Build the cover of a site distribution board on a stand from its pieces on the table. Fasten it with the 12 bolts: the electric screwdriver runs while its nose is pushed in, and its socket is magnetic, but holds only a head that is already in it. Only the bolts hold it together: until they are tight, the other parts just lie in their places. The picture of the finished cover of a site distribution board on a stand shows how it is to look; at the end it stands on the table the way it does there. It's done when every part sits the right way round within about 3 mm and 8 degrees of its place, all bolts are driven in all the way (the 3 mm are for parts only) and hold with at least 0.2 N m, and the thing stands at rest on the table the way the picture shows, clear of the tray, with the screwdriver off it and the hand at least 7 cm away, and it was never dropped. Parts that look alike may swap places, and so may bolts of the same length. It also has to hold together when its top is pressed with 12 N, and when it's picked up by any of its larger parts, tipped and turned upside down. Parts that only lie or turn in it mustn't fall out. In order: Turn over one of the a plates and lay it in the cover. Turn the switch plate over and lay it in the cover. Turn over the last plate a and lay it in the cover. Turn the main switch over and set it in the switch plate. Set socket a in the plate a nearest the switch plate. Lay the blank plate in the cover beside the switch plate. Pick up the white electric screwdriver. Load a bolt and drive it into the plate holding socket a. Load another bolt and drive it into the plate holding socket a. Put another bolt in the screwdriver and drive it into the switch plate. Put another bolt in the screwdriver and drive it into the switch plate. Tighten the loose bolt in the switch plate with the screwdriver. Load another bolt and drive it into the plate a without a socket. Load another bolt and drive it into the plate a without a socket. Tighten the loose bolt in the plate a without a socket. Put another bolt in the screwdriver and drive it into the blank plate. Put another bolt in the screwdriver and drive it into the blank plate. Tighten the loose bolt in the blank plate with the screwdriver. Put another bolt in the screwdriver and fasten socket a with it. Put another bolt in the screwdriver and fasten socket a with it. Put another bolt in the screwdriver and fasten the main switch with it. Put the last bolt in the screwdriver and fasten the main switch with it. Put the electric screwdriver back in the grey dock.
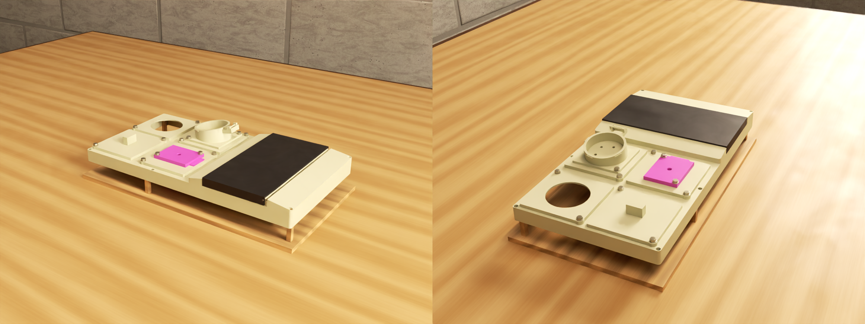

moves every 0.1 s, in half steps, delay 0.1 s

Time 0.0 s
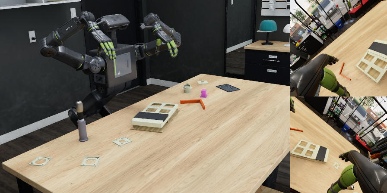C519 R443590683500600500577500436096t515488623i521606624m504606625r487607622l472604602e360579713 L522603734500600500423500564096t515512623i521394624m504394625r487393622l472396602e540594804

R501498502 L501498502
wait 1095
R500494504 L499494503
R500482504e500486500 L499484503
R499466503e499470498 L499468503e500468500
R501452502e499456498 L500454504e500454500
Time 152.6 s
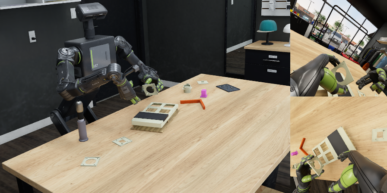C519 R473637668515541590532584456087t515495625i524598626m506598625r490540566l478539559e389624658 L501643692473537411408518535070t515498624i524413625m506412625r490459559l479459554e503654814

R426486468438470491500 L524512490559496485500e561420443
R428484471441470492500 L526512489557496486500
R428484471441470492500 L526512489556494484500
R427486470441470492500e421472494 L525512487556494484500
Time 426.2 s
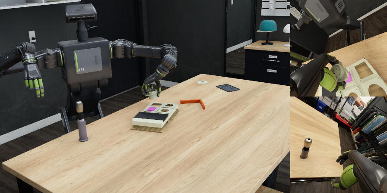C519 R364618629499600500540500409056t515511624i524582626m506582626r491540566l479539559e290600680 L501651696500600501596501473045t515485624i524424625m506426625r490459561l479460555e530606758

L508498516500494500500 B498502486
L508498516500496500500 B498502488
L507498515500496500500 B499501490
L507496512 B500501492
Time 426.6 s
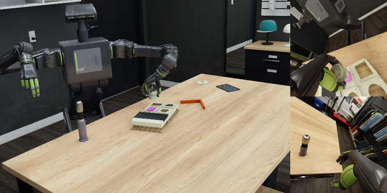C519 R359618631499600500537500407056t515511624i524582626m506582626r491540566l479539559e288600685 L501651696500600501596501472045t515485624i524424625m506426625r490459561l479460555e531606758

L505498509500498500500 B500501493
L503498505500498500500 B499501494
L501498506 B499501496
hold
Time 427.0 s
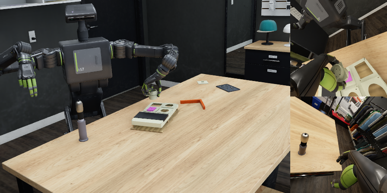C519 R357618632499600500535500406056t515511624i524582626m506582626r491540566l479539559e287600687 L501651696499600501596501472045t515485624i524424625m506426625r490459561l479460555e531606758

hold
hold
hold
hold
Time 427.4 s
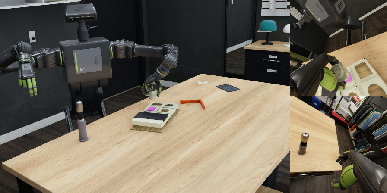C519 R357618632499600500535500406056t515511624i524582626m506582626r491540566l479539559e287600688 L501651696500600501596501472045t515485624i524424625m506426625r490459561l479460555e531606758

hold
hold
hold
L501498502
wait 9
L505500497
L515502491
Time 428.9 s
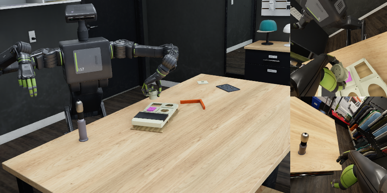C519 R357618632499600500535500406056t515511624i524582626m506582626r491540566l479539559e287600688 L501651696500600501596501472045t515485624i524424625m506426625r490459561l479460555e531606758

L528506480
L539510471
L546516465
L548520463
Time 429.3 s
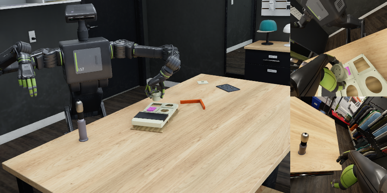C519 R357618632499600500535500406056t515511624i524582626m506582626r491540566l479539559e287600688 L508653691499600501596501472045t515485624i524424625m506426625r490459561l479460555e530607752

L539522471t499497500
L525520483
L513516494t500496500i500503500m500503500
L506510501
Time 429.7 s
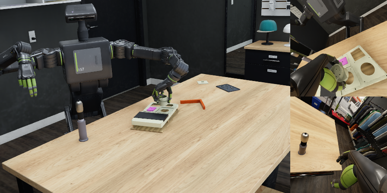C519 R357618632499600500535500406056t515511624i524582626m506582626r491540566l479539559e287600688 L516658685499600502596501472045t514485624i524424625m506426625r490459561l479460555e528609746

hold
hold
L500498500
hold
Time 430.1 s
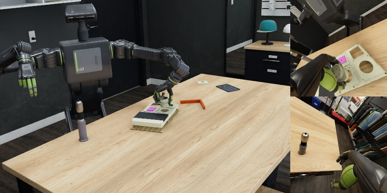C519 R357618632499600500535500406056t515511624i524582626m506582626r491540566l479539559e287600688 L516659685499600501596501472044t514485624i524425626m507427625r490459561l479460555e528609747

hold
Li500501500
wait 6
Lt501496500
hold
hold
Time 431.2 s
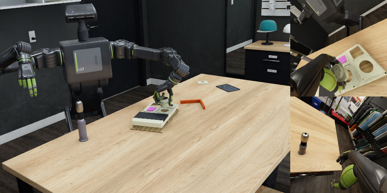C519 R357618632499600500535500406056t515511624i524582626m506582626r491540566l479539559e287600688 L516659685499600501596501472044t515485624i524425626m507427625r490459561l479460555e528609746

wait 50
Lt500496499
hold
hold
hold
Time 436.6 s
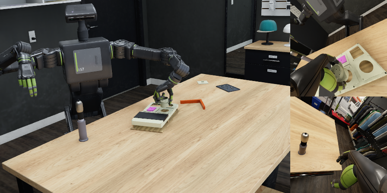C519 R357618632499600500535500406056t515511624i524582626m506582626r491540566l479539559e287600688 L516659685499600501596501472044t515485624i524425626m507427625r490459561l479460555e528609746

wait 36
Lt499496500i500502499
hold
Li500502500
Lt500496500i500501500
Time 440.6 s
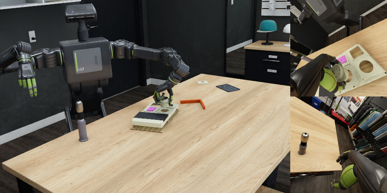C519 R357618632499600500535500406056t515511624i524582626m506582626r491540566l479539559e287600688 L516659685499600501596501472044t514485624i524426625m507427625r490459561l479460555e528609746

Lt501496500m499503499
hold
hold
hold
